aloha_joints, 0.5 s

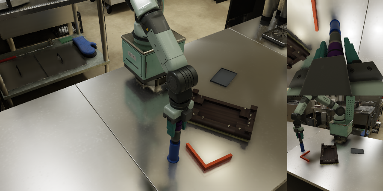R joints 46 53 34 87 -35 51 -6, 502 -256 173, 0 0 -100, 11 -99 0, 44. Camera 972 -709 882, -63 42 -65, 56 83 0
[0.799, 0.921, 0.599, 1.525, -0.614, 0.893, -0.097, 0.47]

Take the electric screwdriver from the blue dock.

[0.788, 0.946, 0.582, 1.524, -0.626, 0.865, -0.090, 0.47]
